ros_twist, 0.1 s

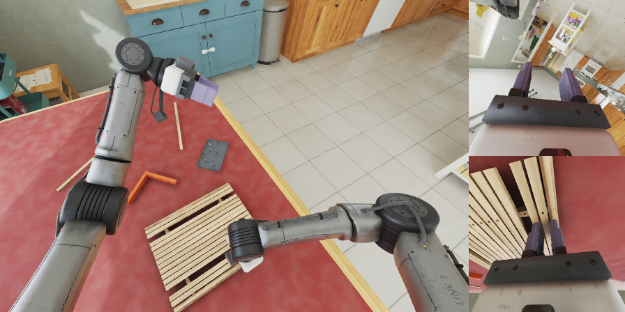R 345 -24 39, 1 -1 -100, -85 -53 0, 16. L 639 58 373, -16 -91 -37, 92 0 -39, 50. Base. Head 0 54. Camera 233 0 678, 59 0 -81, 0 -100 0

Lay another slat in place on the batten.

right_twist: {linear: {x: 0.000, y: 0.000, z: 0.009}, angular: {x: 0.00, y: 0.00, z: 0.00}}
right_gripper: {position: 0.016}
left_twist: {linear: {x: 0.000, y: 0.000, z: 0.000}, angular: {x: 0.00, y: 0.00, z: 0.00}}
left_gripper: {position: 0.050}
cmd_vel: {linear: {x: 0.000, y: 0.000}, angular: {z: 0.00}}
head: {pan: 0.00, tilt: 0.00}
